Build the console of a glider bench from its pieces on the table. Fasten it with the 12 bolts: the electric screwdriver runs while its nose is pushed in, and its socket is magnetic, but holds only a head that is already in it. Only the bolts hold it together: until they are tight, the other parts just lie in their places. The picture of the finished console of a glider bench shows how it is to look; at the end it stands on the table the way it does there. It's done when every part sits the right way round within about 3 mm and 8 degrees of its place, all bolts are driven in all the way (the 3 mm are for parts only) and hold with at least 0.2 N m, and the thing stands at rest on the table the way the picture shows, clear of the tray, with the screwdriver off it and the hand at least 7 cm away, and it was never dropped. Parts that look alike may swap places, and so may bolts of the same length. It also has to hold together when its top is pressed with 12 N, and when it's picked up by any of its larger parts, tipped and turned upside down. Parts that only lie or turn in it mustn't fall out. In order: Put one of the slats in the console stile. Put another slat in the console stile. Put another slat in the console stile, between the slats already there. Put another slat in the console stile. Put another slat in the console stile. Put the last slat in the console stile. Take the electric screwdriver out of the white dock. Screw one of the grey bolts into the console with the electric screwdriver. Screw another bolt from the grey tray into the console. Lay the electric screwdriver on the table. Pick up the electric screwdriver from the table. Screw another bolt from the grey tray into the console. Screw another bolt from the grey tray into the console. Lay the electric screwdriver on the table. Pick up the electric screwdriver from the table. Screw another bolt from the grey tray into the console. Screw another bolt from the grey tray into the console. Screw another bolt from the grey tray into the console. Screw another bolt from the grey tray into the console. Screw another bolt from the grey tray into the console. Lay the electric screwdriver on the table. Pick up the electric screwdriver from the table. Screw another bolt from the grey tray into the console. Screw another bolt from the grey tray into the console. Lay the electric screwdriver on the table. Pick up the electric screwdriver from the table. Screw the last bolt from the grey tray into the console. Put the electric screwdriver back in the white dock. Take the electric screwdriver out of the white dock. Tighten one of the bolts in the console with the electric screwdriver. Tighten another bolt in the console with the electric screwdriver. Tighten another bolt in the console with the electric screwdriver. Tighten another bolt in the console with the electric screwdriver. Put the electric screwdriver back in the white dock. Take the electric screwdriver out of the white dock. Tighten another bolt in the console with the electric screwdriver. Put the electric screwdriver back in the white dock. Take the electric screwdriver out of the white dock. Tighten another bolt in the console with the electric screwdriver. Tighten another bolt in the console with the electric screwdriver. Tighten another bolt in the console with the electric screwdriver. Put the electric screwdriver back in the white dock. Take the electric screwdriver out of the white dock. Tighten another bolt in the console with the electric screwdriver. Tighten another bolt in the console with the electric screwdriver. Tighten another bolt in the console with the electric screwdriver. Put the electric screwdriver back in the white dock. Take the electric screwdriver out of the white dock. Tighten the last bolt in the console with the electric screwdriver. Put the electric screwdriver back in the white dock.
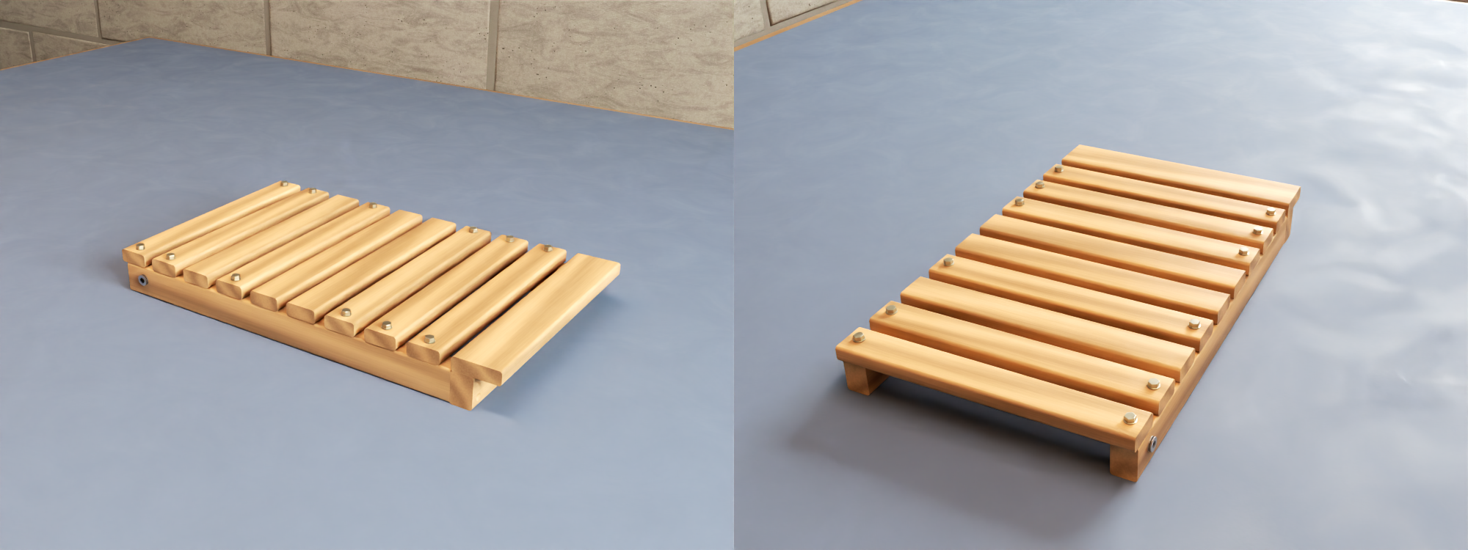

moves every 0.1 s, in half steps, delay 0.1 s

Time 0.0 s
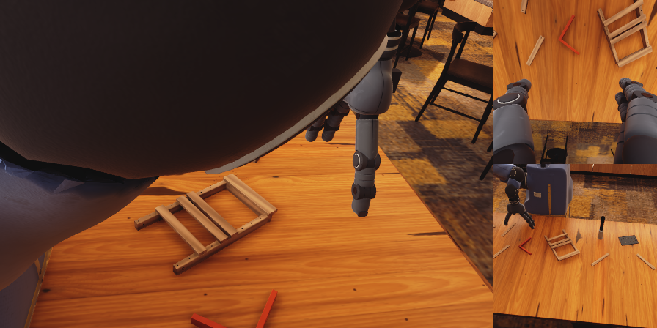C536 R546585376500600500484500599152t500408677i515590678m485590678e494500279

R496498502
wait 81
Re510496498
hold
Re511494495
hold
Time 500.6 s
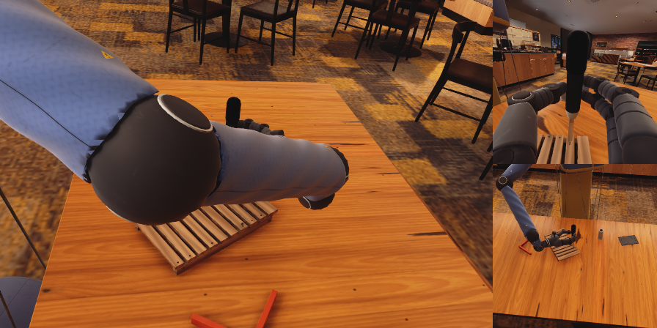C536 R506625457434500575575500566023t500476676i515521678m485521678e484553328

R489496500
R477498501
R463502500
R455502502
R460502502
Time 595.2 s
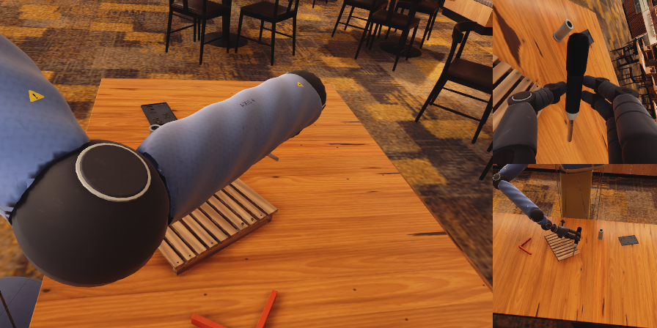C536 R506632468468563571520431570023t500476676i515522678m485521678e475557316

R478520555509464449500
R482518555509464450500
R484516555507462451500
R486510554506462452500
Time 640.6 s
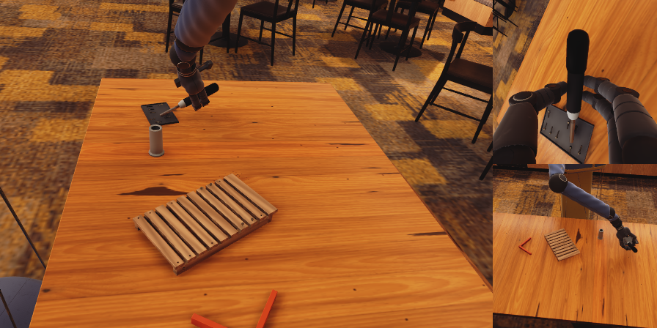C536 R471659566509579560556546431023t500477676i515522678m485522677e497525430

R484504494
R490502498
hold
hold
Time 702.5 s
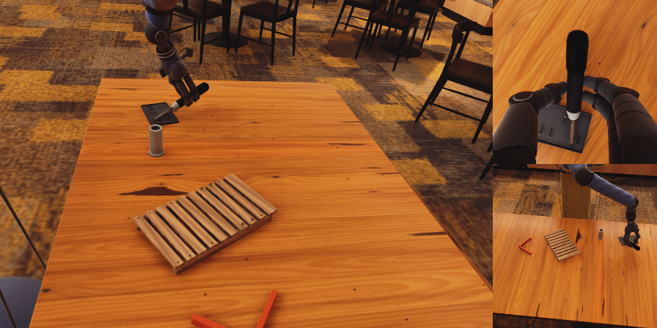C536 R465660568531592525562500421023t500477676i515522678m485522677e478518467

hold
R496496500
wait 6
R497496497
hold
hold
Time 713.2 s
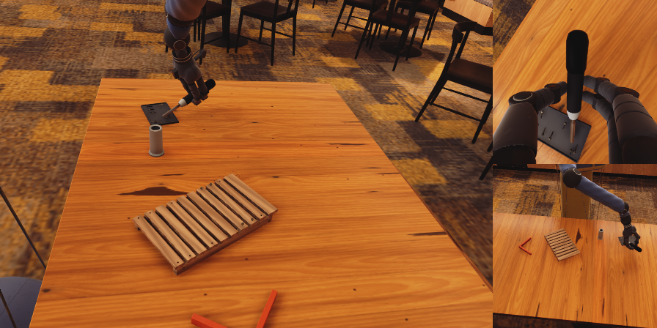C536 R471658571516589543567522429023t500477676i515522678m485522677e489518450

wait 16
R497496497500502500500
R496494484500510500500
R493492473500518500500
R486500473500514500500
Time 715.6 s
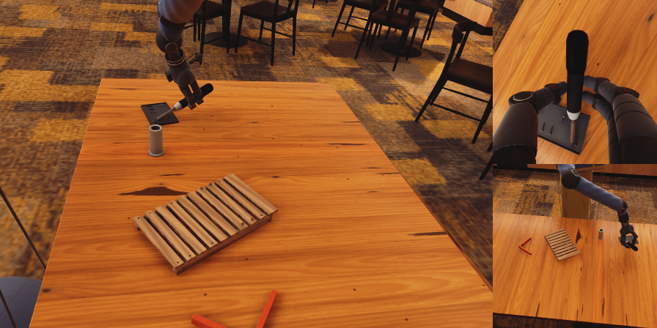C536 R468659565521589541560521423023t500477676i515522678m485522677e489519448

hold
hold
R496496500
hold
R493496499
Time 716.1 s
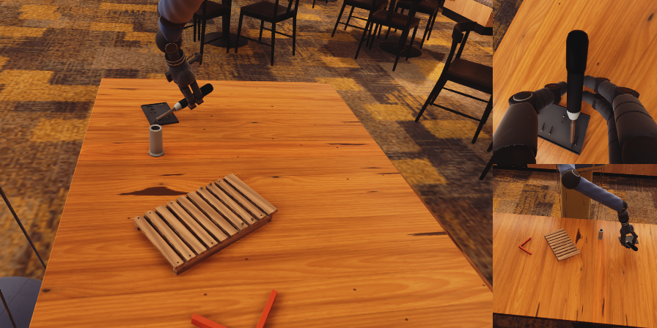C536 R468659565520589541560521423023t500477676i515522678m485522677e489519449

R493498499
R495500498
R497500497
R497498497
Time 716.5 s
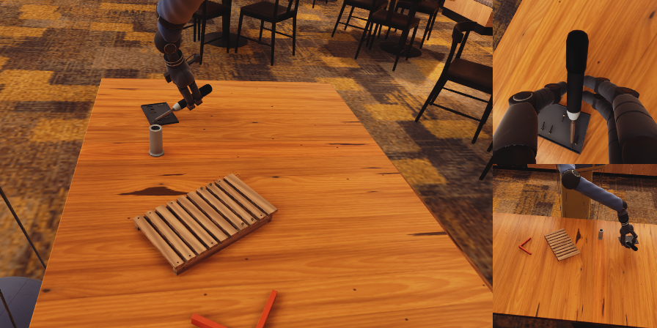C536 R468660565520589540560521423023t500477676i515522678m485522677e489520449

R497498497
R498496496
hold
hold
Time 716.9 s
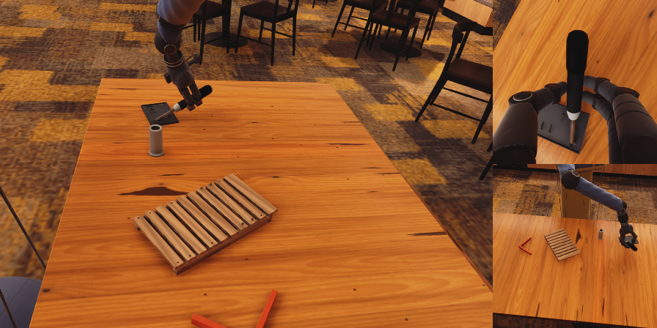C536 R468660564520589541560521423023t500477676i515522678m485522677e490520448

hold
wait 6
R496496500
hold
hold
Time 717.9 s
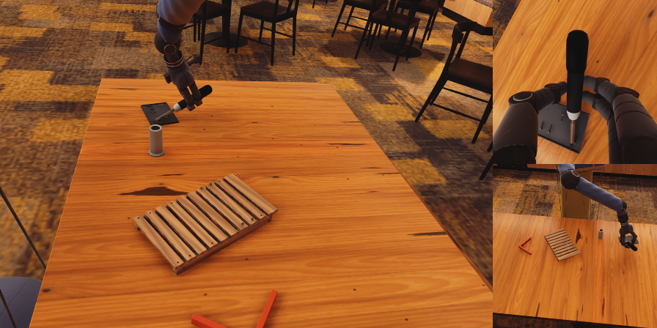C536 R468660564520589541560521423023t500477676i515522678m485522677e490520448

R496498500
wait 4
R498496501
R503494503
R513490510503498503500
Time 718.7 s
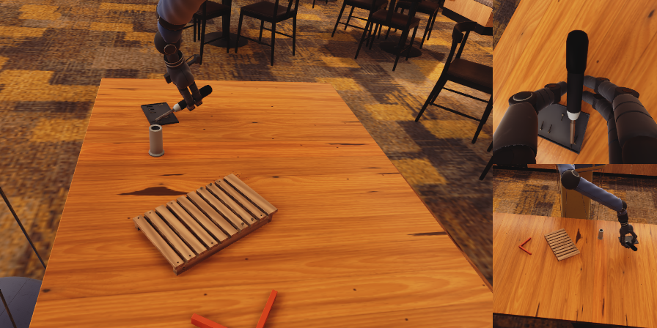C536 R468660564520589540560521423023t500477676i515522678m485522677e490520448

R524488516509496505500
R523488514511496506500
R517488508512494508500
R509490505509494505500
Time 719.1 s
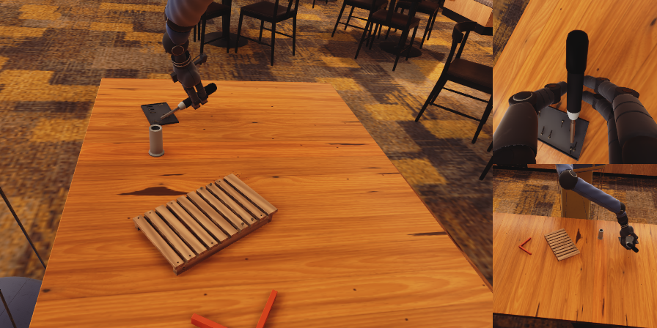C536 R472659567516587546561528426023t500477676i515522678m485522677e492520442

R503492503505498502500
hold
hold
hold
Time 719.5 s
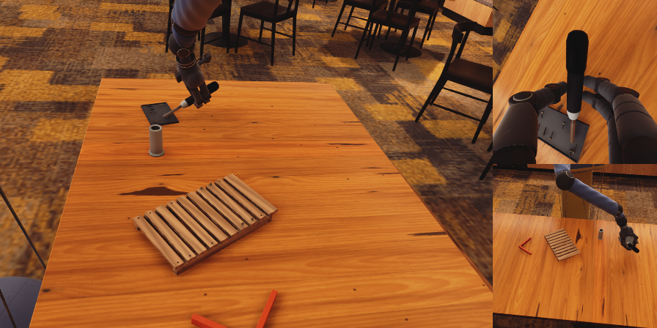C536 R473658568513586549562532428023t500477676i515522678m485522677e493521441

R497496499
hold
hold
hold
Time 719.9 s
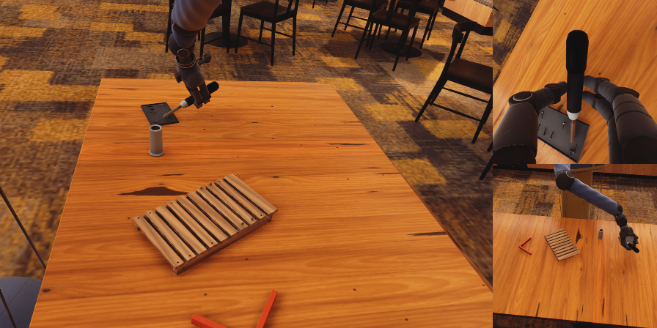C536 R473658568513586549562532428023t500477676i515522678m485522677e493521440

hold
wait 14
R496494491500506500500
R495492474500516500500
R489494470500518500500
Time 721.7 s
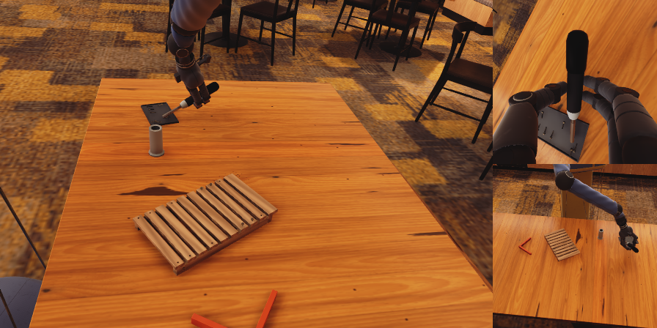C536 R473658565516586548557532425023t500477676i515522678m485522677e494521439

R482504477
R479510487499504498500e496508506
hold
R494498501500500500500
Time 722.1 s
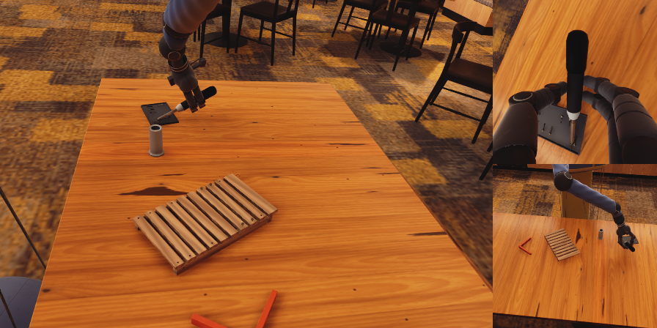C536 R471659562519586547554531422023t500477676i515522678m485522677e494522439

hold
hold
hold
hold
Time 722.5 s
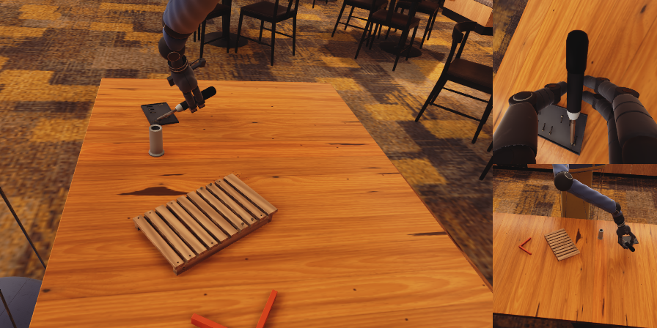C536 R471659561518586547554532422023t500477676i515522678m485522677e494522438

R494494501
R491494499
R493498499
R495502498
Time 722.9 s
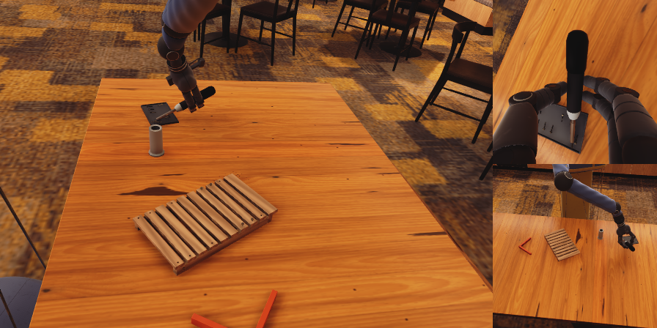C536 R470659561518586547554532422023t500477676i515522678m485522677e494522438

R496500500t500521492
R494496501
hold
hold
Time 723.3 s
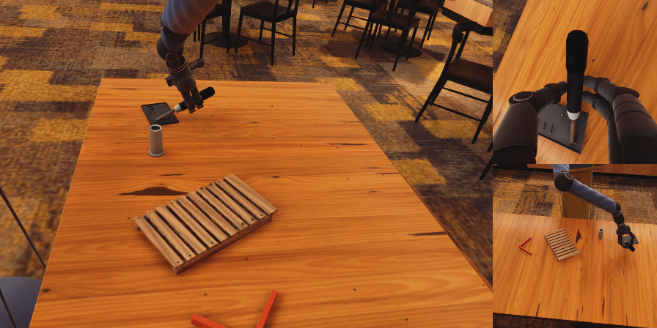C536 R469660561518586547554532422023t500477676i515522678m485522677e494523438

R497496497
R498496496
hold
hold
R496496502
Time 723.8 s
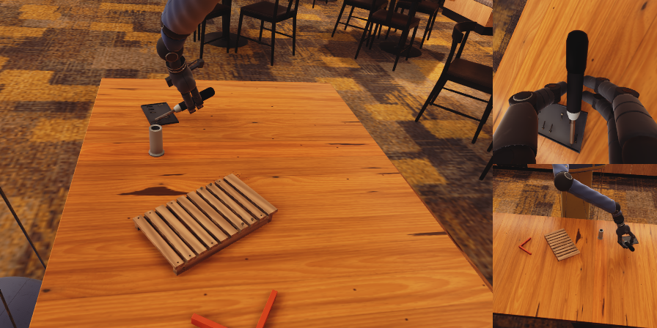C536 R469660561518586547554532422023t500477676i515522678m485522677e494523438

hold
hold
R498496501
hold
hold
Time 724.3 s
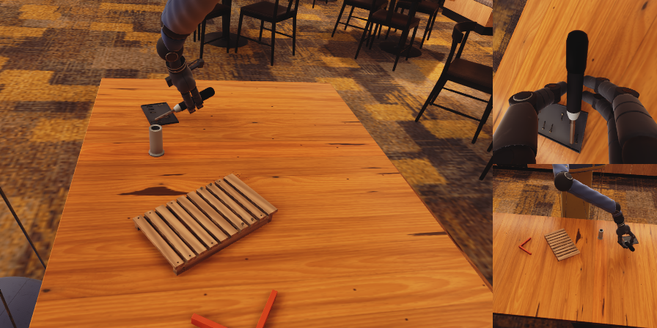C536 R469660561518586547554532422023t500477676i515522678m485522677e494523438

hold
hold
hold
hold
hold
R496496500
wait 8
R496496500
hold
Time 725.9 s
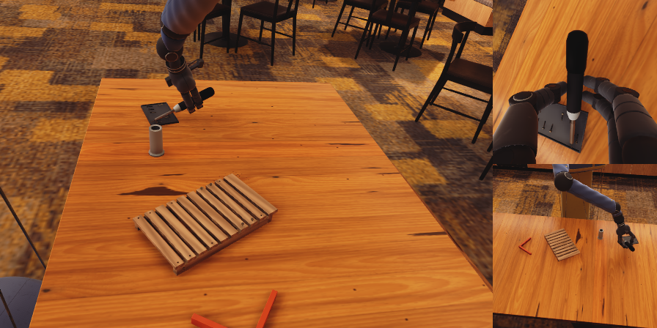C536 R469660561518586547554532422023t500477676i515522678m485522677e494523438

hold
Rt500522491
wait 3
R501496502
R506494504
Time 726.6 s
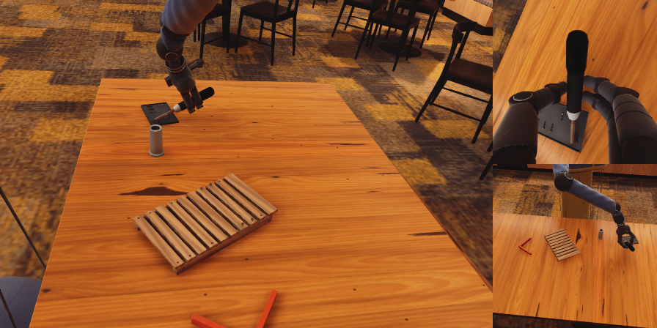C536 R469660561518586547554532422023t500477676i515522678m485522677e494523438

R517492508504498500500
R524490511510496504500
R524490510511494506500
R518488506513494505500
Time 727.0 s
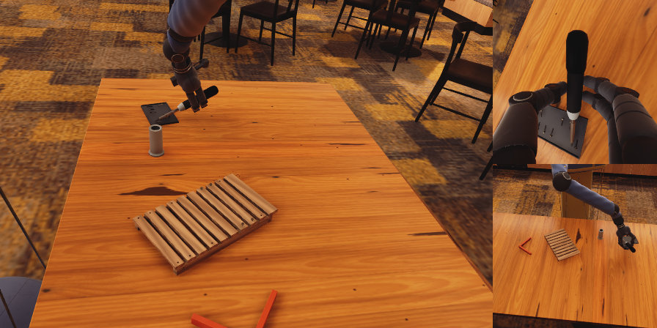C536 R474659563515584552555537425023t500477676i515522678m485522677e495523434

R510490502510496502500
hold
hold
hold
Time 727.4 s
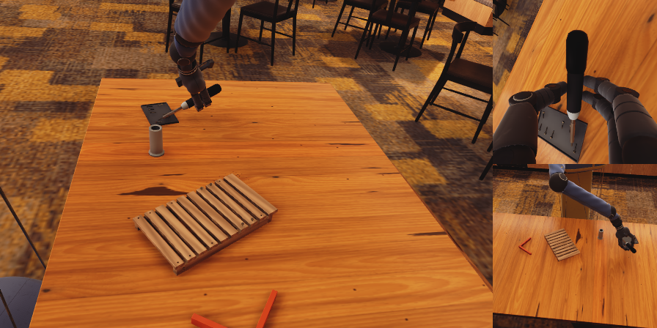C536 R475658564513582556556541428023t500477676i515522678m485522677e496524431

R498496501501500502500
hold
hold
hold
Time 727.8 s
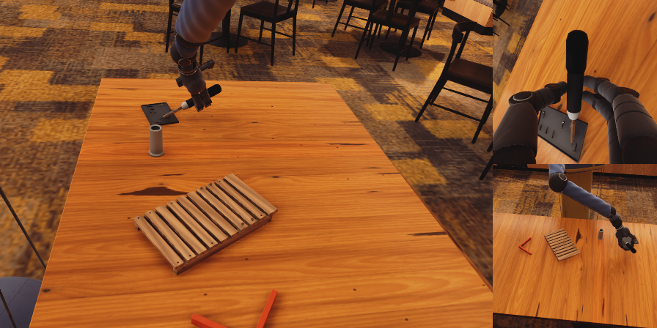C536 R475658564512582556555542428023t500477676i515522678m485522677e497524430

hold
hold
hold
hold
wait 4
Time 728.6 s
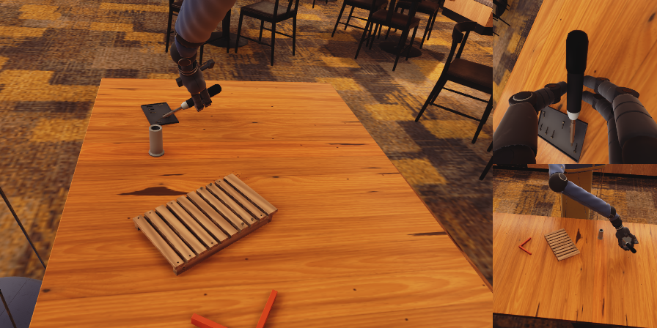C536 R475658564512582556555542428023t500477676i515522678m485522677e497524430

hold
hold
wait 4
R497490499
R497472499
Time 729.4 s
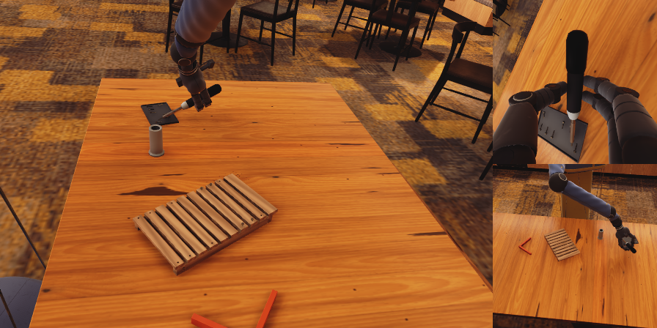C536 R475658564512582556555542428023t500477676i515522678m485522677e497524430

R498450496501502502500
R502428490503510512500
R507416480504518520500
R515416470508526529500e522476430
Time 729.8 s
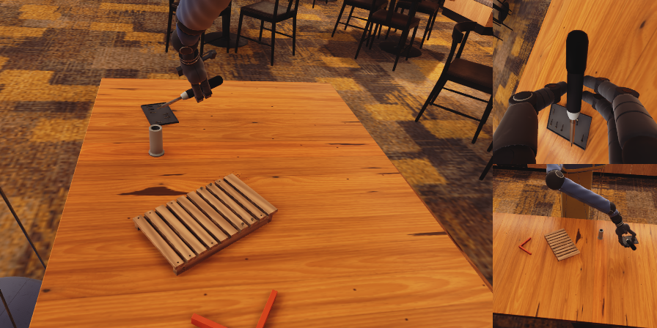C536 R476644561510581557546547425023t500477676i515522678m485522677e500517423

R518430462509532537500
R526454454510540548500
R527476447509546557500
R524496444508548560500
